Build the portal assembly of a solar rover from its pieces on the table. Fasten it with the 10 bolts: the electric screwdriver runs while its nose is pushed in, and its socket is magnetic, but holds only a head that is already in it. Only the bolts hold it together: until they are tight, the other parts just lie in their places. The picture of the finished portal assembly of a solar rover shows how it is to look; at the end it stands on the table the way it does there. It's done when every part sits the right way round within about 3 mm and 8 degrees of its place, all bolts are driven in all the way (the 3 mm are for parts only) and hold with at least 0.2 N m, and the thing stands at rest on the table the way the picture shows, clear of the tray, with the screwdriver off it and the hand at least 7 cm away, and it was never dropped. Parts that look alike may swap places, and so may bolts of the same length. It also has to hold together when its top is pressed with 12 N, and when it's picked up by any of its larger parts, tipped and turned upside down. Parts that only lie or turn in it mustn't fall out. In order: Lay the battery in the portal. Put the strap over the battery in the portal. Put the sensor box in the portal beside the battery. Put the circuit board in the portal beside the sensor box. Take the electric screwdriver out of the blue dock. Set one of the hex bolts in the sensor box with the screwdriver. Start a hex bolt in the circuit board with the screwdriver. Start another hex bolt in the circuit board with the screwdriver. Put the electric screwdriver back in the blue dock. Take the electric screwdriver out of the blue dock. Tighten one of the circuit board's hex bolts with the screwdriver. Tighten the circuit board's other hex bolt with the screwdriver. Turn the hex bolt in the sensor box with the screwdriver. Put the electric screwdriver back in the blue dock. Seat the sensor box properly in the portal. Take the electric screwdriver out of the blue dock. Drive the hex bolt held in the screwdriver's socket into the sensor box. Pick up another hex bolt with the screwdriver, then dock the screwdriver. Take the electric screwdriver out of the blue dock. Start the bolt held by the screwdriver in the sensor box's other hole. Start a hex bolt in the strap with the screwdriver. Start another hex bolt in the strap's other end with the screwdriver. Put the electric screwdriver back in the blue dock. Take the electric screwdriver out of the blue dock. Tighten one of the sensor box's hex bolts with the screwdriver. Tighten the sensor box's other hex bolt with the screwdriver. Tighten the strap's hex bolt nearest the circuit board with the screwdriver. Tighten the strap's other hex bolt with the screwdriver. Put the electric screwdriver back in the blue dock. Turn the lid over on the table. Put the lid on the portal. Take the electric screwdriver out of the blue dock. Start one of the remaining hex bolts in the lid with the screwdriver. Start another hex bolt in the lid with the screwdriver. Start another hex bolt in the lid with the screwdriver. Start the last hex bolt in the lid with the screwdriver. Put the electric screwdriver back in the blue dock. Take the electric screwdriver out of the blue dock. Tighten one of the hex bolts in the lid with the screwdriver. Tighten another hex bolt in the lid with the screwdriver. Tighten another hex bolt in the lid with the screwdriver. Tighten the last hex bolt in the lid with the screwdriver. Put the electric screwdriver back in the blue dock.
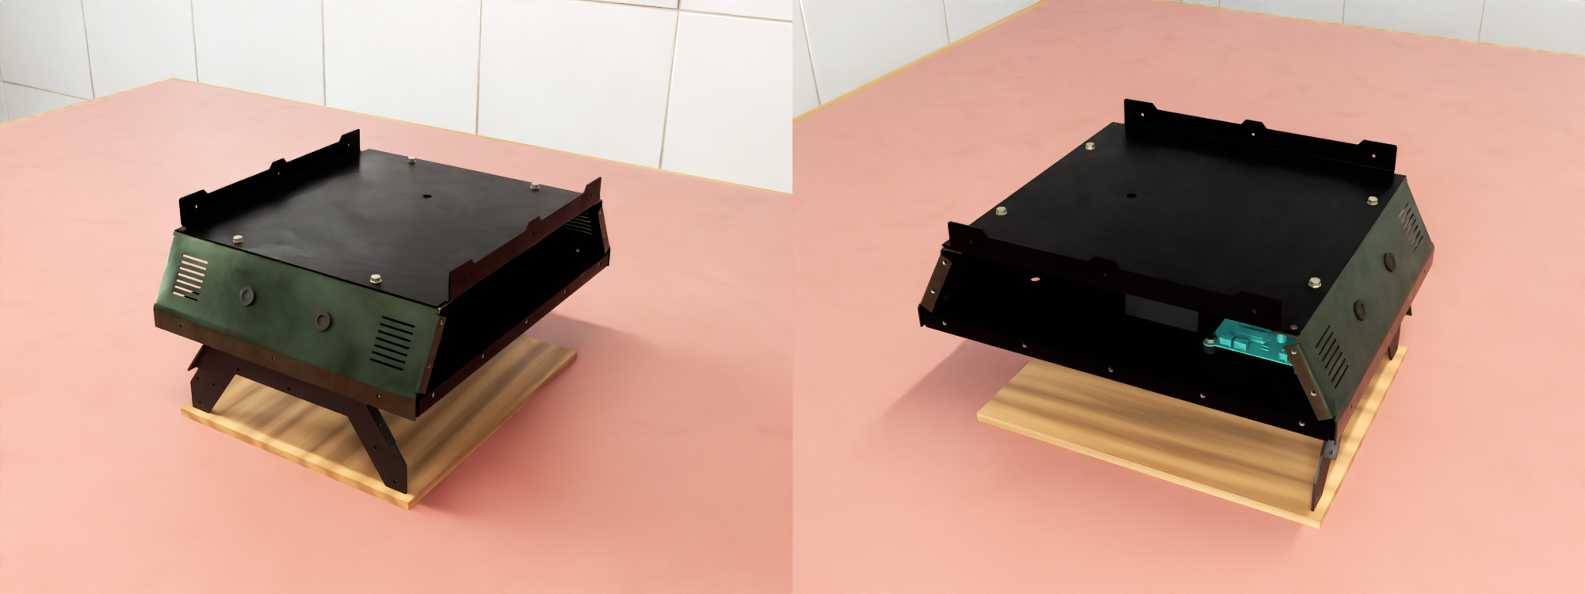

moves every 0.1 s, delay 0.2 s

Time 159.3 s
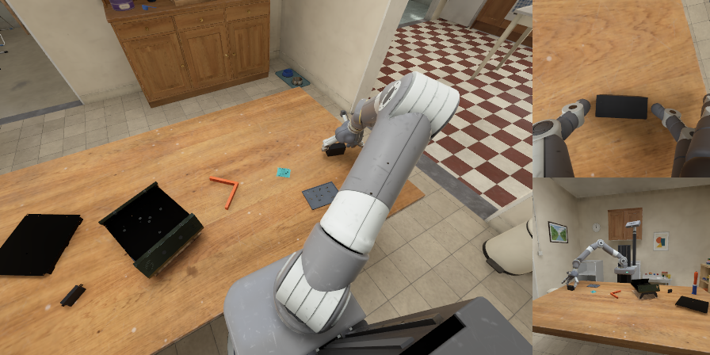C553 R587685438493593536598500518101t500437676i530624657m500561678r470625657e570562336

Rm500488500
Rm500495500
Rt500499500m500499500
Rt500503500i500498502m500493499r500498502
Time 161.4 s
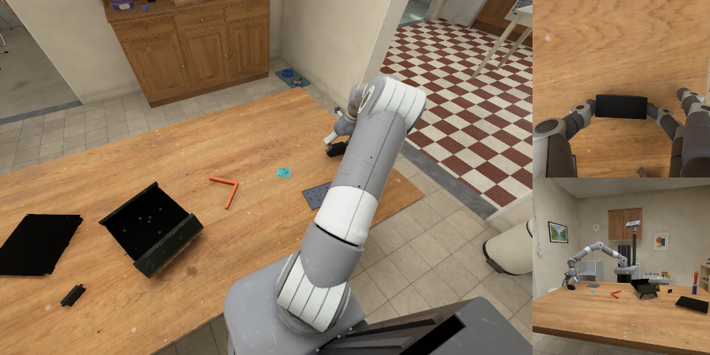C553 R588683438497599511594499534076t500449676i530596676m500548678r470597675e565569345

R500499502489488494500
R498500502489488493500
R497501501490488492500
R498501501490488491500
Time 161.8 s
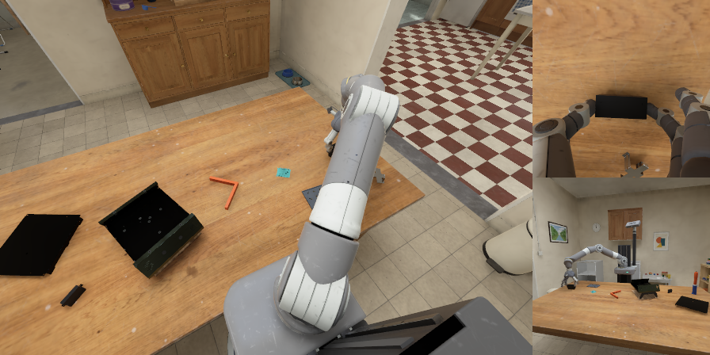C553 R587683439505600494586499551076t500449676i530595677m500548678r470594676e559578353

R499501501490488491500
R499502501490488492500
R499502501490489492500
R499502502490490491500
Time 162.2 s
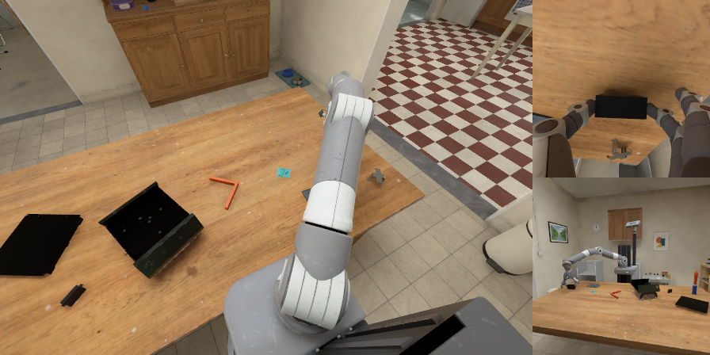C553 R587683439519596482574498567076t500449676i530594677m500548678r470594676e552586360

R498504502491491490500
R498506502492495491500
R498506502496498495500
R498506502503499504500
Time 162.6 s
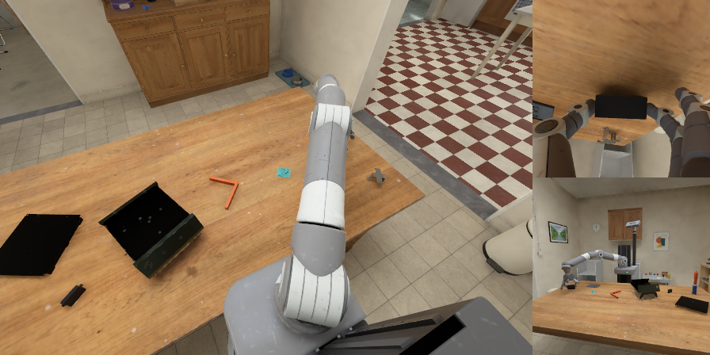C553 R587684440535590473564499577076t500449676i530594677m500548678r470594676e544595365

R500506500508500511500
R500507500511500514500
R498508501512500514500m500482498
R498507500511500514500
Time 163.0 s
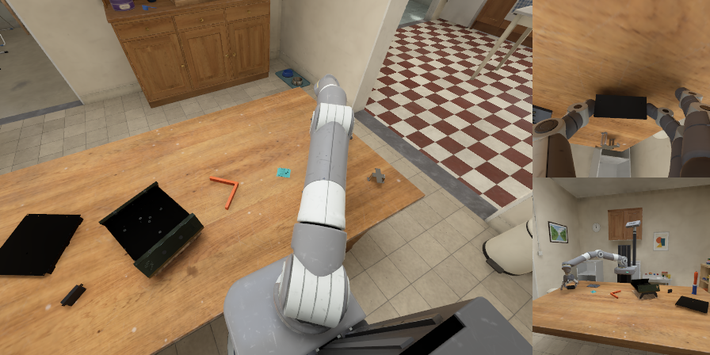C553 R586686441528593478563499578075t500449676i530594677m500547677r470594676e545595365

R499506500511501514500
R499506500510501513500
R499505500508500510500
R499504500506500507500
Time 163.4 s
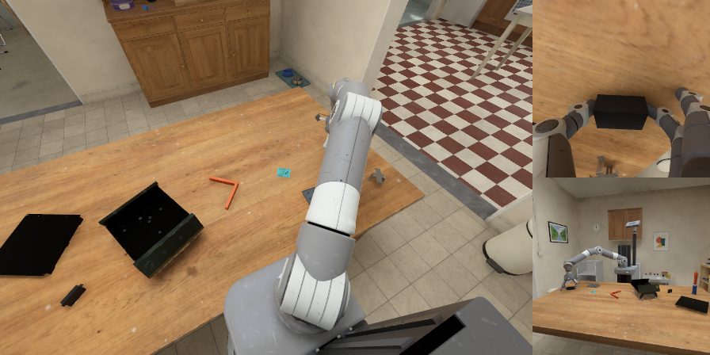C553 R584689442510599494563499577074t500450676i530594677m500546677r470594676e555585358

R500503500504501505500t500508499m500489499
R500501500t500501500m500498500
Rt500499500m500501500
Rt500497501m500502500
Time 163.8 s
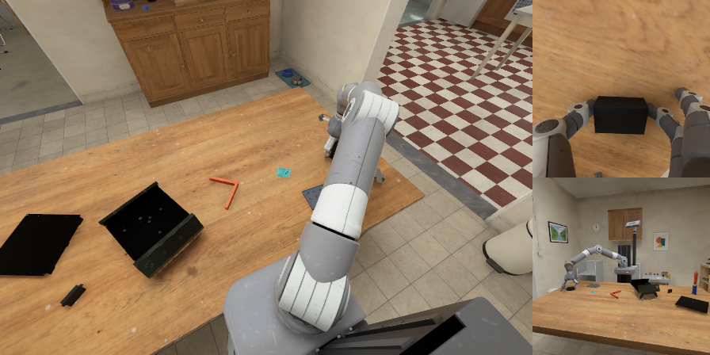C553 R584691442501600501564499577074t500449676i530594677m500547678r470594676e561582354

Rt500497501m500503500
Rt500497501m500503500
Rt500499500
Rt500494500i500515492m500510500r500514493
Rt500492499i500517491m500510500r500517491
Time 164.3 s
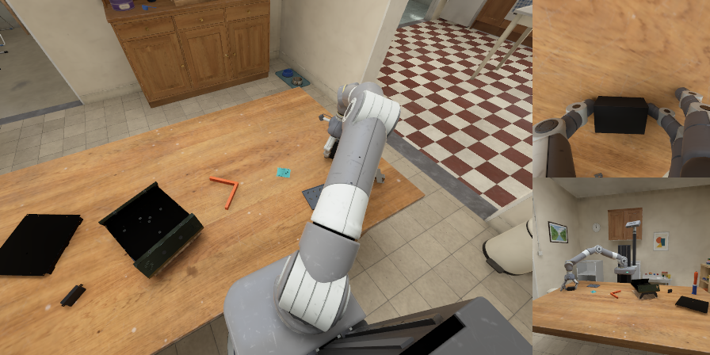C553 R584691442500600501564499577082t500446677i530594677m500550678r470594676e562582354

Rt500492499i500517490r500517490
Rt500496499i500515489r500516489
Ri500513490r500513490
Rt500499499i500509492r500509493
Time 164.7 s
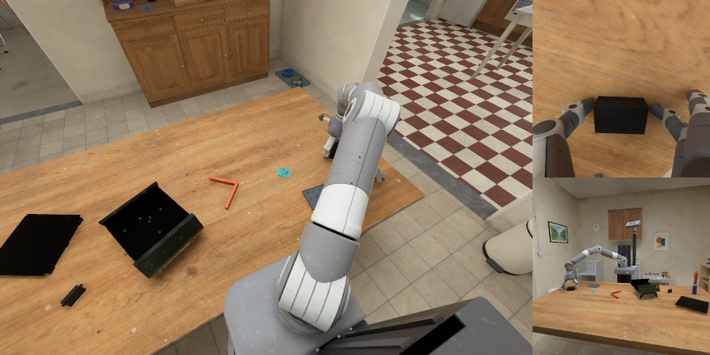C553 R584691442500600501564499577098t500439676i530612667m500560678r470612667e562582354

Ri500505496r500505496
Rt500499500
hold
hold
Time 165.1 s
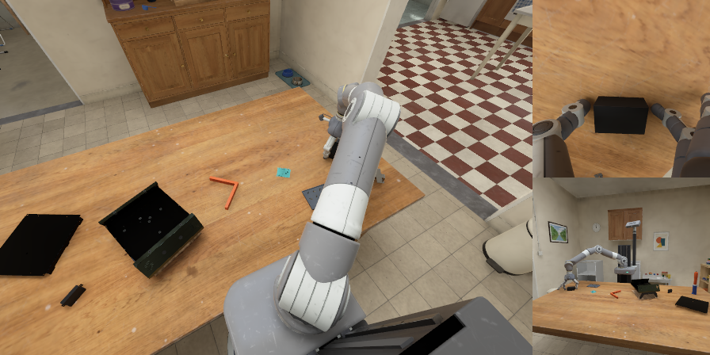C553 R584691442500600501564499577100t500437676i530623658m500561678r470624658e562582354

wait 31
R501500499
R504499496500499500500e506499497
R506499495
R506498495
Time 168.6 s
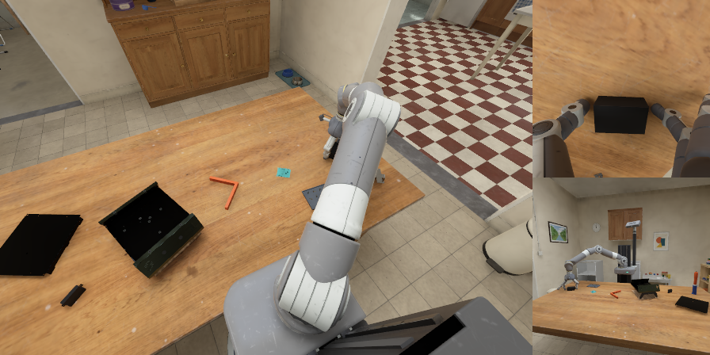C553 R584691442500600501564499577102t500436676i530624657m500561678r470624657e562581354

R503498496
R502499498
hold
hold
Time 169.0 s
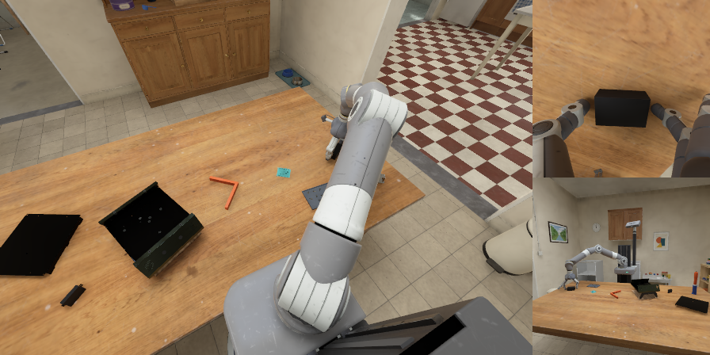C553 R586690440500600501563499578102t500436676i530624657m500561678r470624657e564580352

hold
Rt500505500m500495500
Rt500513500m500487500
Rm500487500
Rm500489500
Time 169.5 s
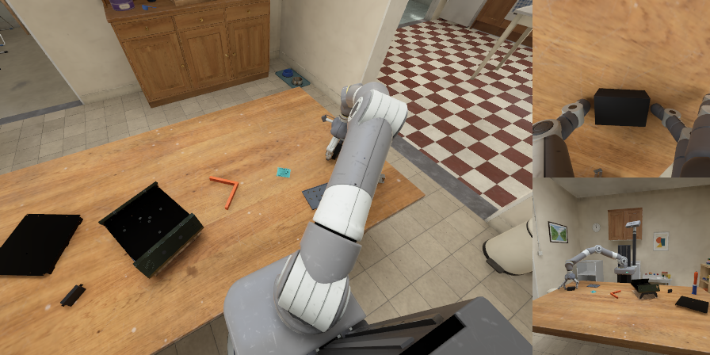C553 R586690440500600501563499578097t500438676i530624657m500558678r470624657e564580352

Rt500505500m500500501
Rt500493500m500499500
Rt500501500i500498501m500487499r500498501
Rt500509500i500495505m500475496r500495505
Rt500517498i500493506m500469493r500493506
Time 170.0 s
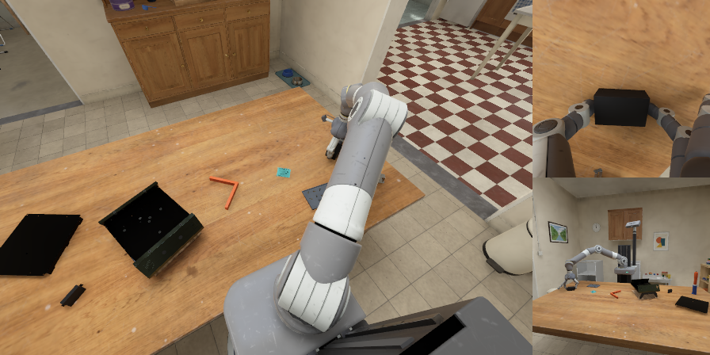C553 R586690440500600501563499578081t500447676i530624657m500550678r470624657e564580352

R500499500i500492506m500473494r500492506
Rt500522497i500492506m500469493r500492506
Ri500492506r500492506
Ri500492505r500492505
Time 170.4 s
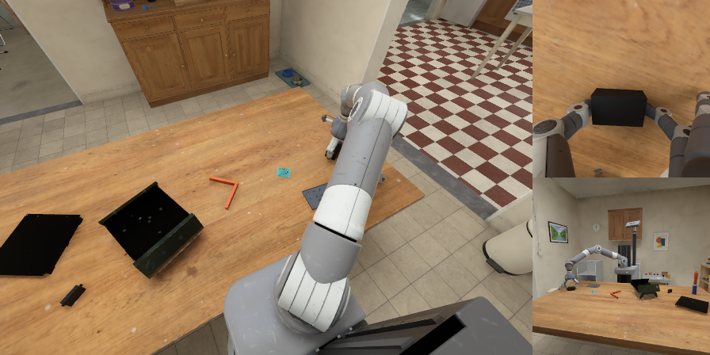C553 R586690440500600501563499578075t500445676i530617663m500544678r470617663e564580352

Ri500492505r500492505
Ri500493504r500493504
Ri500492504r500492504
hold
